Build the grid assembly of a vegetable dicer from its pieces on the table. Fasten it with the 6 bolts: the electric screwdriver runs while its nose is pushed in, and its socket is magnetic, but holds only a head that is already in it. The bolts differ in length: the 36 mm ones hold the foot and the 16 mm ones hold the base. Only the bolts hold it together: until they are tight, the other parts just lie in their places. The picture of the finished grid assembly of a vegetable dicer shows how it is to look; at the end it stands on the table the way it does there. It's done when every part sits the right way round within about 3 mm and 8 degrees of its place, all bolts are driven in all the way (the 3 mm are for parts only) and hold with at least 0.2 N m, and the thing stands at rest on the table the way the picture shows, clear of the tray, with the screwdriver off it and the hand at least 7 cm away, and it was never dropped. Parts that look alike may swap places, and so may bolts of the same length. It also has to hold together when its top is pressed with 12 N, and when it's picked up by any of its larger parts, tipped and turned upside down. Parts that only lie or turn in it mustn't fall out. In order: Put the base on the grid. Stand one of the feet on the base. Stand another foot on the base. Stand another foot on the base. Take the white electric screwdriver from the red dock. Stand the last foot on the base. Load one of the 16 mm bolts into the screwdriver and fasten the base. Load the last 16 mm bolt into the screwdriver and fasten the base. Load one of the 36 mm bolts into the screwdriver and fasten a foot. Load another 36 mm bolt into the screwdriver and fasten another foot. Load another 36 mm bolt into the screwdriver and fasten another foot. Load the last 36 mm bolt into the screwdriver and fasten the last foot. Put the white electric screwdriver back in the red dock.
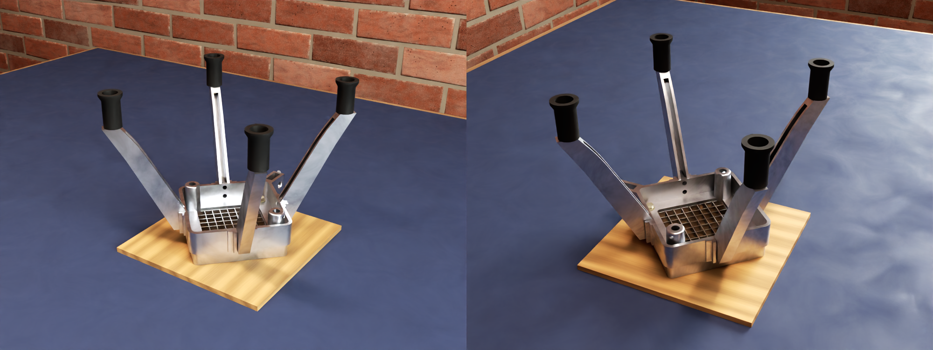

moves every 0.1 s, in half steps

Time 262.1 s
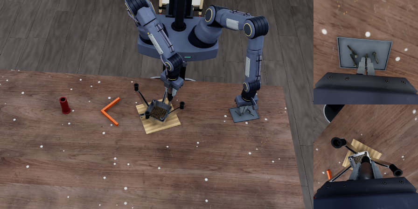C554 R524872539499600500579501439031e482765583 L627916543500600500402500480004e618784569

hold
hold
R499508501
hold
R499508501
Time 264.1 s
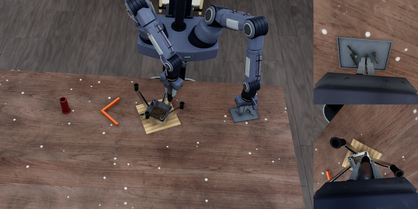C554 R524874539500600500579500439031e482765583 L627916543500600500402500480004e618784569

hold
hold
hold
hold
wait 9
R499504501 L499496501
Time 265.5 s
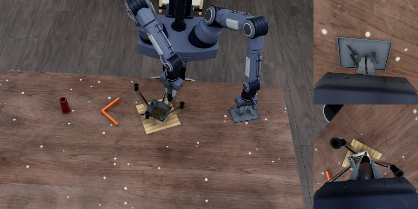C554 R524874539500600500579500439031e482765583 L627916543500600500402500480004e618784569

R499494501 L499484501
R499480501 L499468501
R498468504 L496448501503496506500
R500454503 L489432502505488514500
R500446503 L480428502510480526500
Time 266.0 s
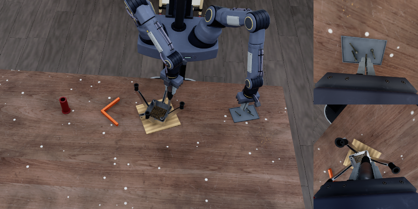C554 R524868539499600500579500439031e481763586 L626906543495600502403496476004e619777575

R501444501 L470434500514474533500
R506430500 L462436497518472538500
R511414501 L455438495519472539500
R520402504 L449442498522472539500
R528396504 L445444496527472538500
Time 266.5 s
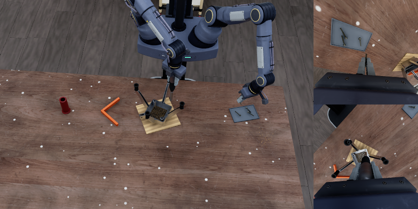C554 R525851539499600500579500439031e479757593 L618891542466593511415475453004e626774582

R537398505 L442448496528474537500
R545402505 L439450496528476537500
R552406507 L439452496530476535500
R556410508 L436454496532478535500
R563414507 L435456497535480536500
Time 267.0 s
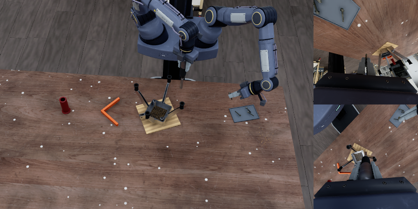C554 R539823541499600500579501439031e485755596 L601876541432570523442467426004e628778579

R570416509 L435458497537480534500
R576426509 L435460497537484531500
R582434509 L432460500537486531500
R583456508 L433462501538488533500
R579478509 L436464501540488532500
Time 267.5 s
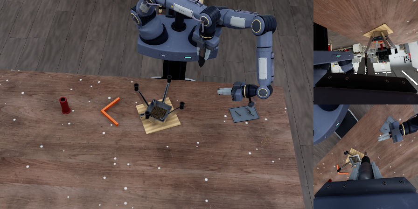C554 R560805542499600500579501439031e502758593 L584866540412537530462482409004e628786574

R553506508 L440466503538490530500
R527526505 L439466507534494528500
R506530503 L446472509525496521500
R500522503 L453478511515498511500
R499512501 L467484511507500505500
